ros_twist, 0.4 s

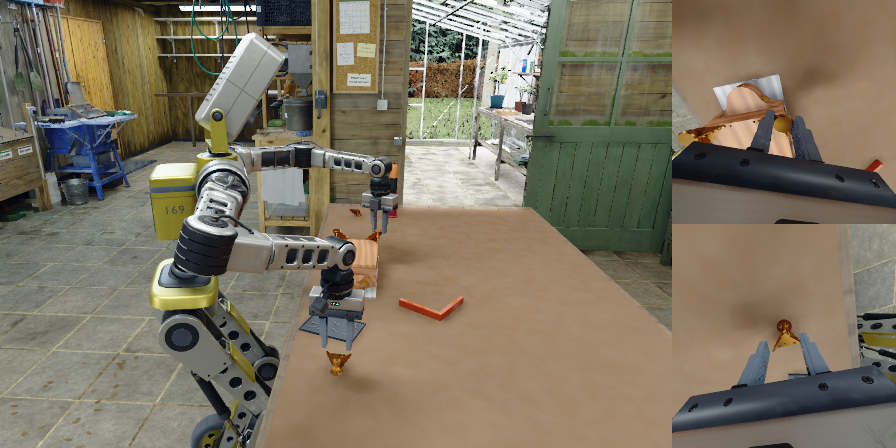R 267 -392 77, 0 0 -100, -92 40 0, 42. L 544 160 124, 1 0 -100, 72 -69 1, 27. Base. Camera 65 -1239 646, 22 92 -32, 97 -23 0

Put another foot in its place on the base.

right_twist: {linear: {x: 0.000, y: 0.000, z: 0.000}, angular: {x: 0.00, y: 0.00, z: 0.00}}
right_gripper: {position: 0.042}
left_twist: {linear: {x: 0.003, y: 0.000, z: -0.006}, angular: {x: 0.01, y: -0.02, z: 0.00}}
left_gripper: {position: 0.000}
cmd_vel: {linear: {x: 0.000, y: 0.000}, angular: {z: 0.000}}
